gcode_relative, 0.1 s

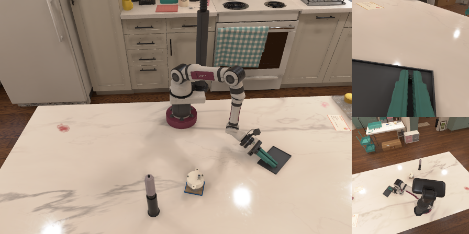R 357 403 15, 61 70 -37, 76 -65 0, 6. Camera 1133 -48 964, -77 1 -64, 3 100 -2

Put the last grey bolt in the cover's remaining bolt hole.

G91 G1 X2.2 Y-3.9 Z9.1 A0.7 B1.1 C0.5 S0.0
